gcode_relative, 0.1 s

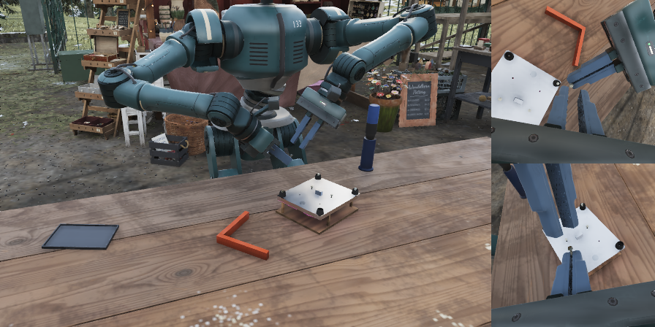R 442 -114 162, 0 74 -67, 100 0 1, 2. L 440 -77 201, 0 -57 -82, -71 -58 41, 15. Base. Camera 1269 -522 557, -86 31 -41, 34 94 0

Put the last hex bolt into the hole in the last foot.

T1 G91 G1 X0.0 Y0.0 Z0.0 A0.0 B0.0 C0.0 S0.0
T2 G91 G1 X-0.1 Y-2.3 Z-5.1 A-0.9 B-0.2 C0.0 S15.0
